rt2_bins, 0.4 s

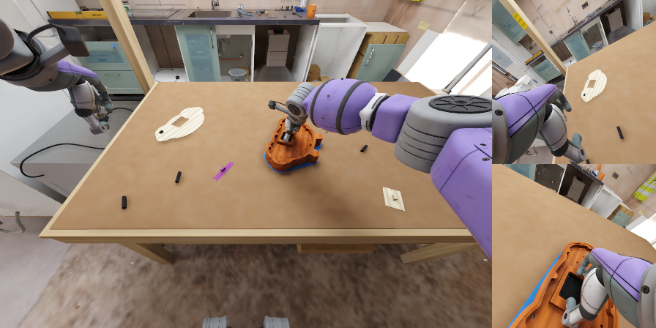R 700 -166 801, -8 9 -99, 91 -39 -11, 31, tips 16 16 108, 16 78 109, 6 44 64, -10 42 57. L 479 290 1033, 0 0 -100, -94 -35 0, 30, tips 16 -15 107, 16 -78 108, 6 -44 74, -10 -40 66. Base. Head 0 50. Camera 180 0 1247, 64 0 -76, 0 -100 0

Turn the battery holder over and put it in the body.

0 128 128 129 128 128 128 163 128 128 128 128 130 130 128 128 128 128 128 128 128 128 128 128 128 128 175 128 128 128 128 128 128 128 128 128 128 128 128 128 128 128 128 128
